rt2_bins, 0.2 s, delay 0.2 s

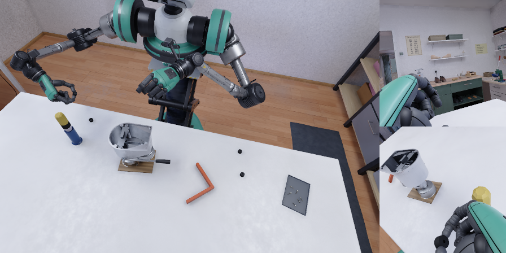R 399 -341 201, -49 63 -60, 87 38 -31, 6, tips 17 32 106, 18 61 108, 6 45 63, -10 43 56, -22 42 51. L 469 0 366, 46 -66 -60, -78 3 -63, 17, tips 17 -24 106, 17 -69 108, 6 -44 74, -10 -40 66, -21 -39 59. Base. Camera 925 245 851, -60 -9 -80, -22 97 5

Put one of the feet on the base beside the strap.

0 127 154 146 146 147 122 255 128 128 128 128 128 128 128 128 128 128 128 128 128 128 128 112 109 125 111 111 123 211 128 128 128 128 128 128 128 128 128 128 128 128 128 128 128 128 128 128
